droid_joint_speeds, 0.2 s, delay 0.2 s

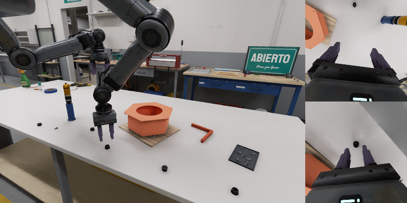R joints 39 48 -102 104 -42 -42 80, 224 -227 822, 0 0 -100, -77 64 0, 38. L joints 19 -8 -33 93 11 -114 24, 463 -1 1062, 0 0 -100, 0 100 0, 94. Torso joints 620. Base. Camera -255 -680 1221, 86 40 -33, 43 -90 2

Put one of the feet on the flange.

[-0.01, -0.02, -0.01, -0.04, 0.04, 0.01, -0.03, 0.59, 0.00, 0.00, 0.00, 0.00, 0.00, 0.00, 0.00, 0.00, 0.000, 0.000, 0.000, 0.00]
